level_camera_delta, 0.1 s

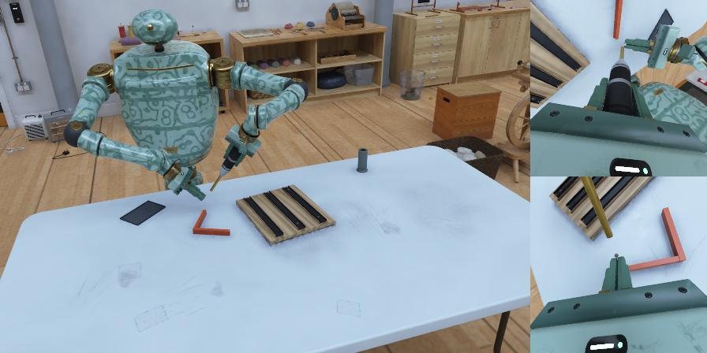R -278 812 1447, 69 72 -6, -15 7 -99, 2. L -151 664 1440, -49 82 30, -79 -57 24, 37. Base. Camera 893, -2 46 89, 100 5 0

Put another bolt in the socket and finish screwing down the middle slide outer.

R508500498492493497498 L500499500500500500490 B500500500
